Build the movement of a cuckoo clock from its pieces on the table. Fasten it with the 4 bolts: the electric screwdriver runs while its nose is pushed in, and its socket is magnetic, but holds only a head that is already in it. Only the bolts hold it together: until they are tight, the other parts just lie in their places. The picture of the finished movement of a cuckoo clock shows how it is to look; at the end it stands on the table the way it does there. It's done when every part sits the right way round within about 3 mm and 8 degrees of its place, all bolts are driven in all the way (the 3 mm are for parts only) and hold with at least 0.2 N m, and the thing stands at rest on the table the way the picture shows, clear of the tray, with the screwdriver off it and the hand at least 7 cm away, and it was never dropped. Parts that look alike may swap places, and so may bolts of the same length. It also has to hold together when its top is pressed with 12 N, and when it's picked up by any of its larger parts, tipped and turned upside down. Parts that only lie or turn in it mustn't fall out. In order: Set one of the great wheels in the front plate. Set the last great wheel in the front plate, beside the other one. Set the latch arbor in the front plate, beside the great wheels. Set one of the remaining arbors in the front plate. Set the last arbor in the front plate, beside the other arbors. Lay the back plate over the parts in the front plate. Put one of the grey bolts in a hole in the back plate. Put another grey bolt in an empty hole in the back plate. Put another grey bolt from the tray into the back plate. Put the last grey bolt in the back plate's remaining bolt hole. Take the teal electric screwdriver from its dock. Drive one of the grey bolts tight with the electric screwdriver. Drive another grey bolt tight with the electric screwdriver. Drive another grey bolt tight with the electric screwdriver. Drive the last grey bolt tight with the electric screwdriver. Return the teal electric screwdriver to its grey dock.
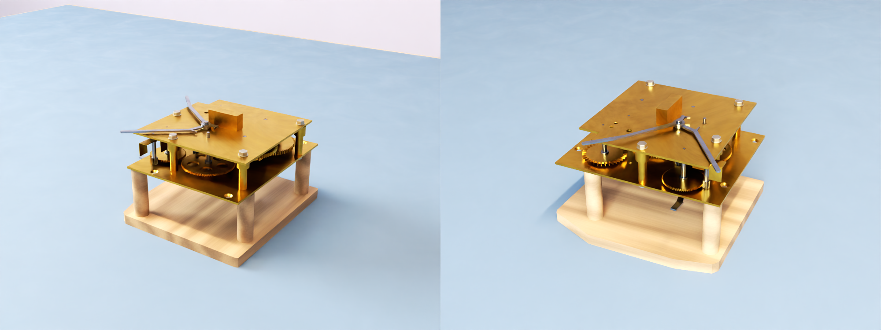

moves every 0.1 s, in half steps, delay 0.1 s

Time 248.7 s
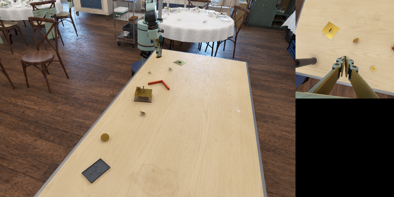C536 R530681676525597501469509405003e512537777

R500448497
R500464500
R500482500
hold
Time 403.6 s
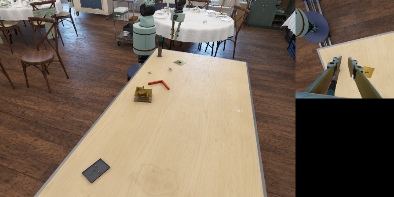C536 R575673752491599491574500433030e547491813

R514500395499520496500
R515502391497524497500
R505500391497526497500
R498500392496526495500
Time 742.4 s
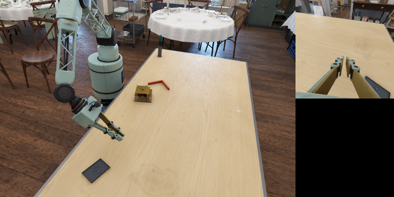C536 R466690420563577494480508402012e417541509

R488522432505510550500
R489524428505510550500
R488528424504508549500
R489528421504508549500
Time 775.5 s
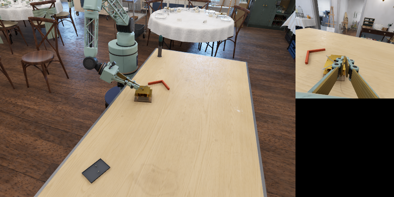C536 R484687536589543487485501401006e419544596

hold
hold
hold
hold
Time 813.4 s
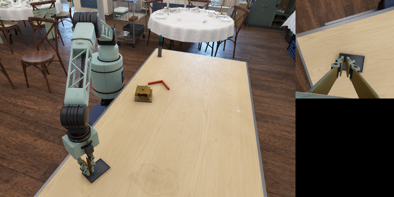C536 R434708389499600501568500573010e429570494

hold
R500504500
R500508500
R500510500
R500508500
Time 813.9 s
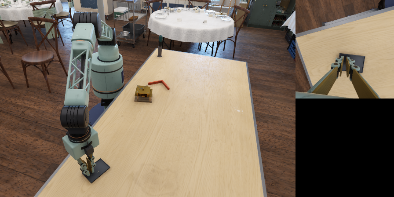C536 R434709389499600501568500573010e429571493

R500508500
R500508500
hold
R500500500
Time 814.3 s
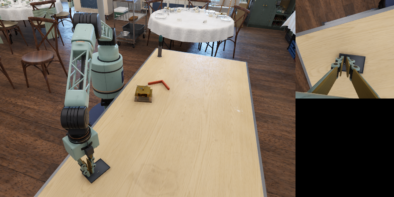C536 R434710389499600501568500573010e428571493

hold
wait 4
R500500500500500500490
hold
hold
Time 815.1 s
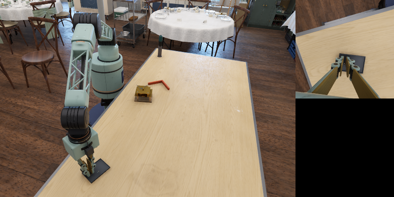C536 R434709389499600501568500573006e429571493

hold
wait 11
R500488500
R500466500
R500448500
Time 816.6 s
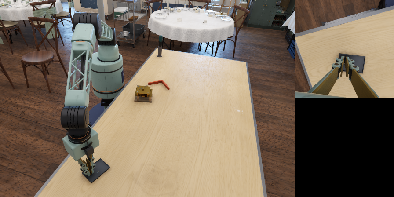C536 R434708389499600501568500573006e429569494

R500448500
R500464500
R500484500
hold
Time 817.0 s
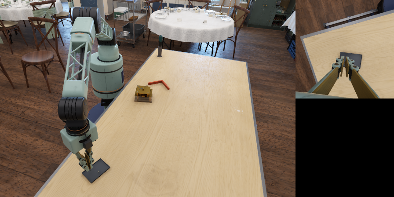C536 R434698389499600500568501573006e428565496

hold
hold
hold
B502504500
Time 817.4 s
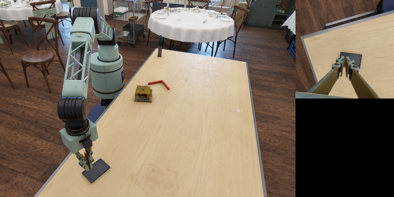C536 R434698389499600501568500573006e428566496

B505512500
R501498502 B509522500
B514531500
B518540501
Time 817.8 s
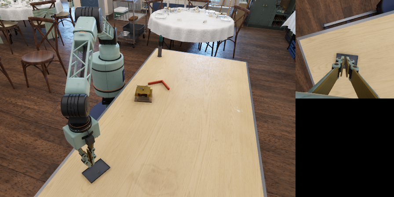C536 R437698397499600501568500573006e431566504

B521547501
B524553500
B525557500
B526560501
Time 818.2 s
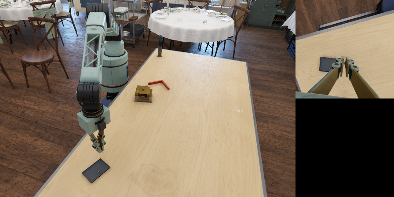C536 R445698421499600501568500573006e440566528

B527561501
B527560501
B526558500
B525555500
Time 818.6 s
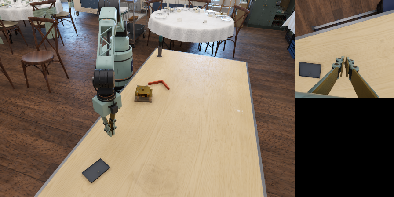C536 R456698448499600501568501573006e450565555

B523550501
B519543501
B515534500
B512525500
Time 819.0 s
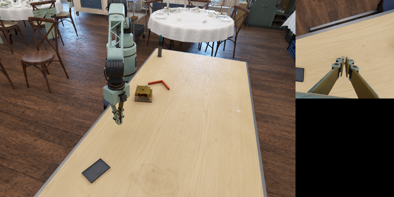C536 R463698468498600500568501573006e457565575

B508517500
hold
hold
hold
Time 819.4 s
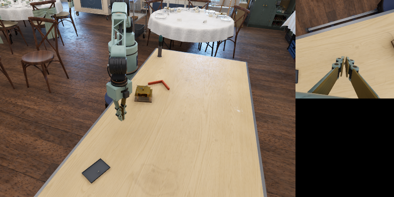C536 R464698472499600500568501573006e459565580

hold
hold
hold
hold
hold
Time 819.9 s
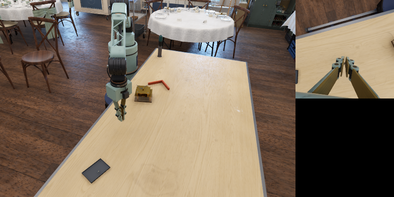C536 R464698472499600501568500573006e459565579

hold
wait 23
R501494502
R503476510500496503500
R508460525498490507500
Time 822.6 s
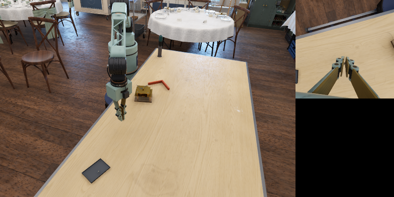C536 R465696473498600501567501574006e459563580

R518460553496480514500
R528470573495468522500
R533478587496460532500
R533480590498456538500
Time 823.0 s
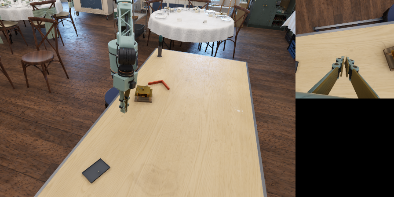C536 R470690487485599493548513587006e468544592

R532482585502452540500
R530484582506452542500
R531486581509454545500
R531486581512456545500
